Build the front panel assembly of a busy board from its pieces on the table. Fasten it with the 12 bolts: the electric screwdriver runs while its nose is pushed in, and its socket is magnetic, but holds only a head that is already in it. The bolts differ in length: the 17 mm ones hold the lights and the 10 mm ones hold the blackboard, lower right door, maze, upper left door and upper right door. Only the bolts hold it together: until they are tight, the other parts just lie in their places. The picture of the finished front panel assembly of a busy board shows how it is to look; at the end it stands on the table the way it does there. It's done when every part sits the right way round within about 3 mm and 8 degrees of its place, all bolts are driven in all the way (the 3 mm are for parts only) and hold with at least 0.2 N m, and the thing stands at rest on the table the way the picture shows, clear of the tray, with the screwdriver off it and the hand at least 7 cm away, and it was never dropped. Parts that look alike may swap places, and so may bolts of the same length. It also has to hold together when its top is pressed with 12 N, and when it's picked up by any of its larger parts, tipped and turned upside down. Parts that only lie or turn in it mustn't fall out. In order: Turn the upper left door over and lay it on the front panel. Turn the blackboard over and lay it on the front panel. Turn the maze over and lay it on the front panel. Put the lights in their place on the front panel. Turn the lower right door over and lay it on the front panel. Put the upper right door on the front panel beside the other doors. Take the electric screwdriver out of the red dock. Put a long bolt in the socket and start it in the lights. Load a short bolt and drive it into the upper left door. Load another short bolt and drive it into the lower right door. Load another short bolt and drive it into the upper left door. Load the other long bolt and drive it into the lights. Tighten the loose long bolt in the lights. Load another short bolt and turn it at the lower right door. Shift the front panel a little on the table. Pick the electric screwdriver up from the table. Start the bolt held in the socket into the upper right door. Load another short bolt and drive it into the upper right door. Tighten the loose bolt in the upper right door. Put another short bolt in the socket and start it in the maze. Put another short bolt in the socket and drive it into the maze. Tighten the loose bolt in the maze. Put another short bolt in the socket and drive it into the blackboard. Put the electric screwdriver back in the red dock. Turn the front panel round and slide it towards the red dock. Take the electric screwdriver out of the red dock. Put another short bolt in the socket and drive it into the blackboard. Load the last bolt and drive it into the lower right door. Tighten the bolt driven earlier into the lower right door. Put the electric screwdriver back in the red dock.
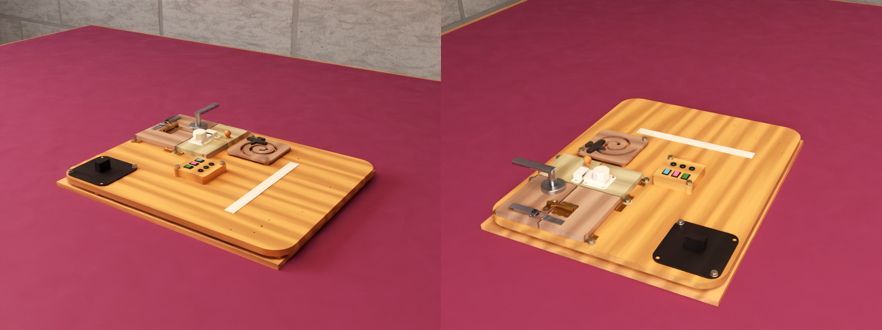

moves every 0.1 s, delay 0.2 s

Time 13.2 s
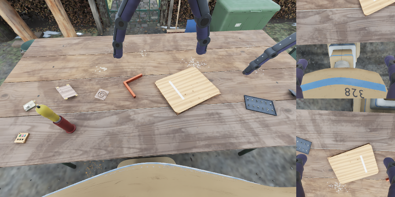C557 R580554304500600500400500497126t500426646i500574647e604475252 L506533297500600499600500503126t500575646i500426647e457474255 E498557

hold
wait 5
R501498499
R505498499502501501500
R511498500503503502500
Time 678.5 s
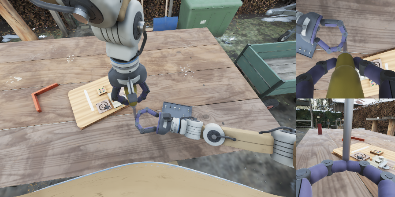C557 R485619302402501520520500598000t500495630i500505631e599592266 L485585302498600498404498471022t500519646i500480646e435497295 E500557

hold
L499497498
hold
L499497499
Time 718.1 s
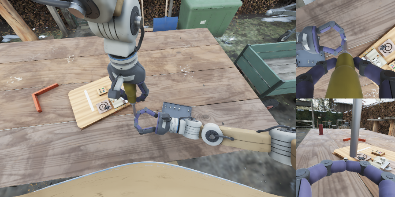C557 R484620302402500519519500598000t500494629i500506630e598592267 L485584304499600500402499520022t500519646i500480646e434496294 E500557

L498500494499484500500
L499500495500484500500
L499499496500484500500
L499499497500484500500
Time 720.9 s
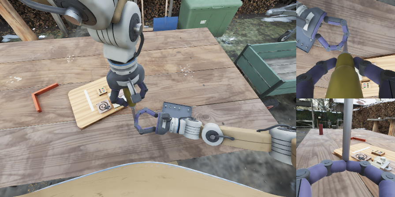C557 R484620302402500519519500598000t500494629i500506630e599591267 L484585302499600500408499460022t500519646i500480646e434496294 E500557

hold
L499499499500504500500
L499498499500511500500
L498498499500516500500
L498498498501518500500
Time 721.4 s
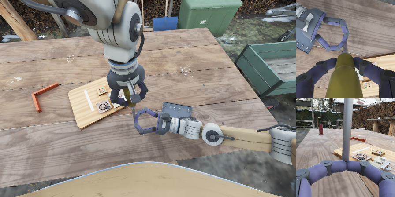C557 R484620302402500519519500598000t500494629i500506630e599591267 L484585302499600500407499464022t500519646i500480646e434496294 E500557

L499498498501518500500
L499498499500517500500e502496497
L499499499500517500500
L499498499500518500500
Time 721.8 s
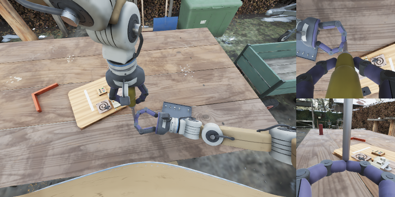C557 R484620302402500519519500598000t500494629i500506630e599591267 L484584302499600501401499487022t500519646i500480646e434495294 E500557

L499498499500518500500
L499498499500518500500
L500498499500518500500
L500498499500518500500
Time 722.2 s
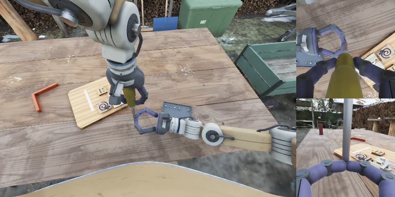C557 R484620302402500519519500598000t500494629i500506630e599591267 L484585302499600500401499517022t500519646i500480646e434494293 E500557

L499498499501517500500
L499498499501517500500e502495497
L499498499500517500500
L499498499500518500500
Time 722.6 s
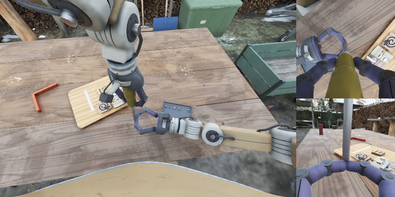C557 R484620302402500519519500598000t500494629i500506630e599591267 L484585302499600501409499542022t500519646i500480646e434493292 E500557

L499499499501518500500
L499498499501518500500
L499498499500517500500
L499498499500518500500
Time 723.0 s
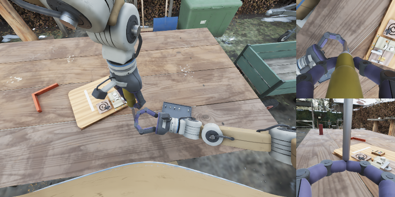C557 R484620302402500519519500598000t500494629i500506630e598592267 L484585302500600501424499565022t500519646i500480646e435492291 E500557

hold
L500499498501495500500
L500499498501485500500
L500498499500482500500e500501500
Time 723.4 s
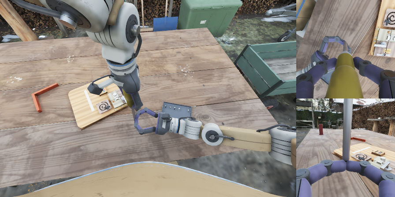C557 R484620302402500519519500598000t500494629i500506630e598592267 L484585302500600501438499578022t500519646i500480646e435491291 E500557

L499498500500482500500
L499498500500482500500
L499498499500482500500
L499499499501482500500
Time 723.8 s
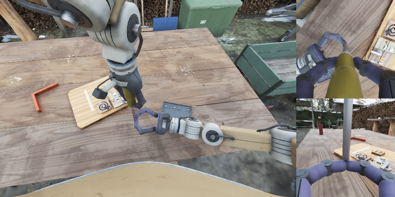C557 R484620302402500519519500598000t500494629i500506630e599591267 L484585302499600501419499558022t500519646i500480646e435492291 E500557

L499499499501482500500
L499498498500482500500
L498498498500482500500
L499498499501482500500
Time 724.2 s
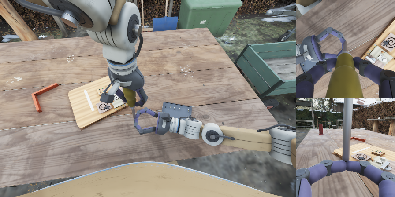C557 R484620302402500519519500598000t500494629i500506630e599591267 L484585302499600501406499534022t500519646i500480646e435493292 E500557

L499499498501482500500
L499499498500482500500e501501501
L499498499500483500500
L500498499500483500500
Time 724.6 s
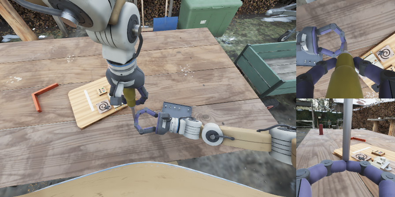C557 R484620302402500519519500598000t500494629i500506630e599591267 L484585302499600501400499508022t500519646i500480646e434494293 E500557

L500499499500482500500
Ri500496498 L500499499500482500500
Rt500502498 L499498499501483500500
Rt500502499i500494497 L499498499501483500500
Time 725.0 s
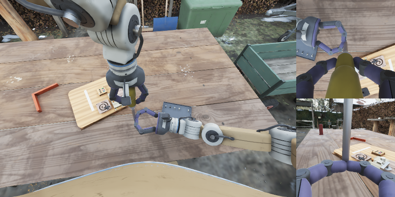C557 R484620302402500519519500598000t500495629i500506631e599592267 L484585302499600500401499484022t500519646i500480646e434495294 E500557

Ri500494496 L499498499500486500500
Rt500503499i500493496
Rt500503498 L500497499
Ri500493496 L500496498
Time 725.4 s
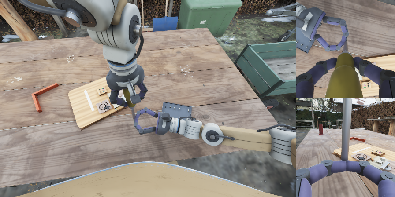C557 R484620302402500519519500598000t500495629i500505630e599591267 L484585302498600500408498460022t500519646i500480646e434497295 E500557

Rt500504498 L499498499
hold
L499499499
hold
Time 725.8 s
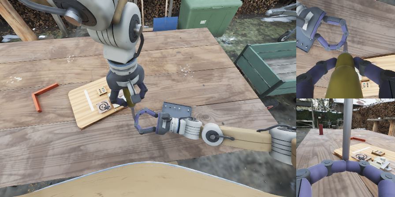C557 R484620302402500519519500598000t500495629i500505630e599591267 L484585302498600500408498460022t500519646i500480646e434497295 E500557

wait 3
Rt500503498i500494496
R500499499t500498499i500500498
Rt500493501i500507500
Rt500491502i500509501
hold
L499497499
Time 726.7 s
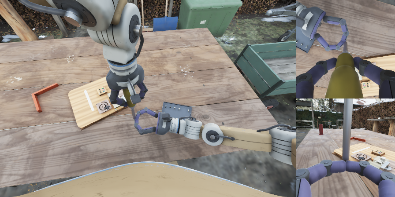C557 R484620302402500519519500598000t500493628i500506629e599591267 L484585302498600500408499460022t500519646i500480646e434497295 E500557

Rt500499500i500502500 L499495499
L500492498
L500491498
L499491499
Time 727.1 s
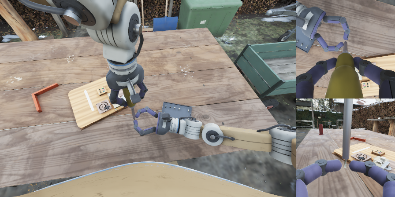C557 R484620302402500519519500598011t500486631i500513631e599591267 L484585302499600500408499460022t500519646i500480646e434496294 E500557

hold
hold
L499498499
hold
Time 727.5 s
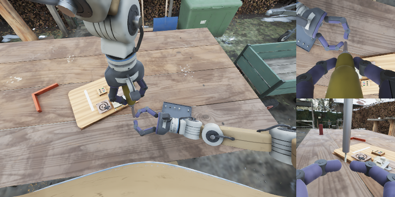C557 R484620302402500519519500598012t500486630i500514631e599591267 L484582302499600500408499460022t500519646i500480646e434495294 E500557

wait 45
R500499498 L499497499
R503498498501500500500 L499495499
R510498498503499499500 L497493500
R515499499508498496500 L493494504500501500500
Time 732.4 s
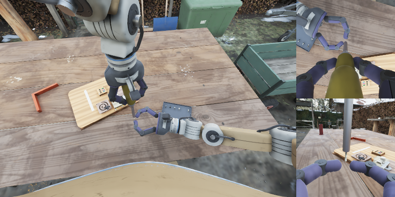C557 R484620302402500519519500598012t500486630i500514631e599591267 L484581302499600500408499460022t500519646i500480646e434495293 E500557

R518499502516496492500 L486496511500504500500
R518500504524494488500 L477499518500507500500
R516500506532492485500 L468502525500510500500
R514499508536491484500 L463505530500511500500
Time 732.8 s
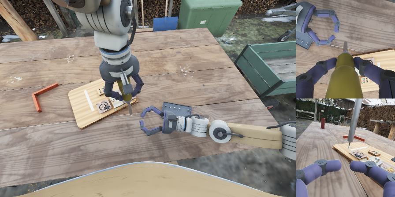C557 R490620302401504516515486598012t500486630i500514631e604588268 L481580304498600500407499463022t500519646i500480646e431494293 E500557

R512499508536489484500e508471522 L462507530500512500500
R513499508537487483500 L461508531500512500500
R513499509536486484500 L462507531501512500500e484504500
R513500508536484485500 L462507531501512500500
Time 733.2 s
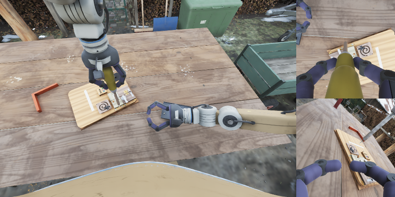C557 R497621306403523509491434575012t500486630i500514631e609577276 L465583318499600499402499480022t500519646i500480646e420496294 E500557

R512500507535482485500 L461506531501512500500
R512499508534481485500 L460506531501512500500
R512499509534480486500 L460506532501512501500
R511499508533478487500e494472517 L463507531501511501500e498514507
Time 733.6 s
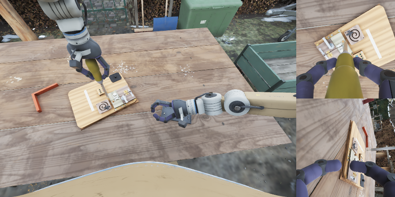C557 R503621309409541503461412526012t500486630i500514631e611565282 L449587333500600499400500498022t500519646i500480646e413499294 E500557

R511499508532477487500 L467506528501511500500
R512499508531476487500 L472504524501510500500e503516509
R512499507530474488500 L480502517501507501500
R512499507529473488500 L489501509501504501500
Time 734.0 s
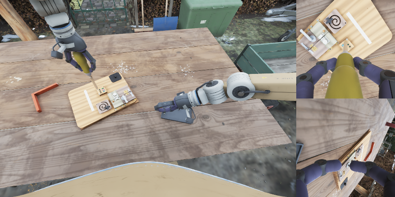C557 R509622313419558499445423468012t500486630i500514631e610553289 L433591346500600499401500515022t500519646i500480646e411504296 E500557

R512499508528472488500 L496499503
R512499508527471488500
R512499508526470488500e481473512
R512499508526468488500
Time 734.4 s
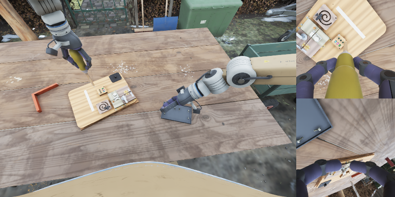C557 R514622316430571497455452425012t500486630i500514631e606543294 L429592350500600500402500520022t500519646i500480646e412507298 E500557

R512500508524467488500
R512500508522467488500e481484508
R512500508521466488500 L500497498
R512500507519465488500e481489506
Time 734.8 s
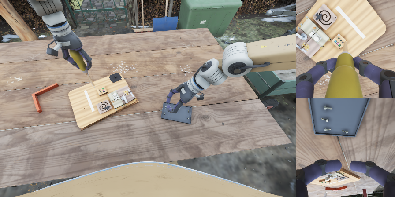C557 R520624320447585496499495400012t500486630i500514631e598532298 L429592350499600500402499520022t500519646i500480646e412507298 E500557

R511499507518464488500
R511499507516464488500e480492506
R512499508515463487500
R512501507513464487500e478495505
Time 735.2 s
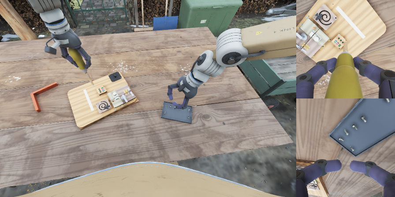C557 R526623324465593498551517415012t500486630i500514631e591525300 L429591350499600500402499520022t500519646i500480646e412506298 E500557

R511502506511466488500e481499504
R509499505509471490500e485500503
R506499503507479492500
R504500501504487495500
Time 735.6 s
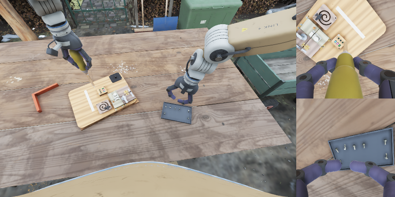C557 R531625327480598500585517451012t500486630i500514631e583524302 L429592350499600500402499520022t500519646i500480646e412507298 E500557

hold
hold
hold
hold
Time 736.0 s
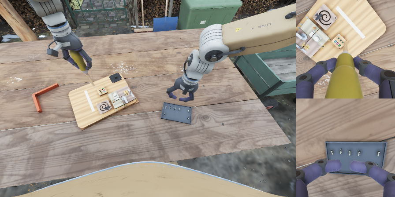C557 R533626328488599503595512472012t500486630i500514631e580523303 L429593350499600500402499520022t500519646i500480646e412507298 E500557

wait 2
B500501497
B500507484
B500514467
B500518457
B499517460
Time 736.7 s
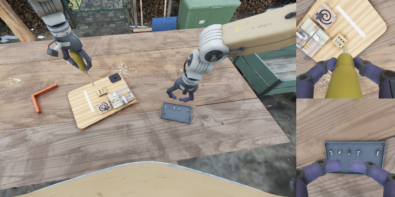C557 R533626328488599503595512472012t500486630i500514631e579523303 L429593350499600500402499520022t500519646i500480646e411507298 E500557

B499511473
hold
hold
hold
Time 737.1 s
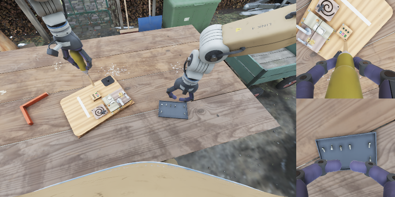C557 R533626328488599503595512472012t500486630i500514631e580523302 L429593350500600500402500520022t500519646i500480646e413507299 E500557

hold
hold
L500498498
hold
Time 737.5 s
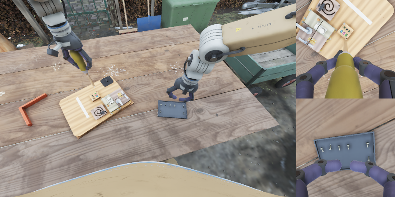C557 R533626328488599503595512472012t500486630i500514631e580523303 L429593350499600500402499520022t500519646i500480646e412507298 E500557

hold
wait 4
R501503499 L501503498
R501509499 L501509497e500513505
R500516499 L501512497
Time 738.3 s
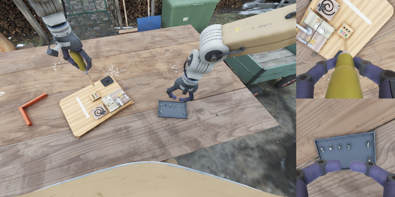C557 R533626328488599503595512472012t500486630i500514631e580523303 L429593350499600500402499520022t500519646i500480646e412507298 E500557

R500522499 L500512498
R500523499 L500508498
R500521499e497523502
R501515498
